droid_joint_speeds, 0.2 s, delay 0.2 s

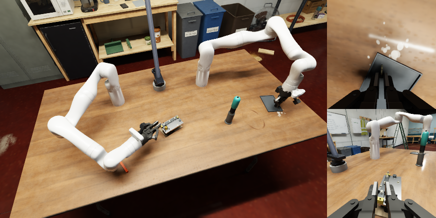R joints -37 97 -75 79 9 78 102, 439 -121 126, -55 82 -13, 83 55 -4, 13. L joints -77 74 -75 85 73 77 164, 446 707 32, 0 0 -100, 21 -98 0, 8. Camera 1001 -186 923, -64 13 -76, 26 96 -5

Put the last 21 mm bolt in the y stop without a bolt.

[0.00, 0.00, 0.00, 0.00, 0.00, 0.00, 0.00, 0.84, 0.00, 0.00, 0.00, 0.01, 0.00, -0.01, -0.01, 0.83]
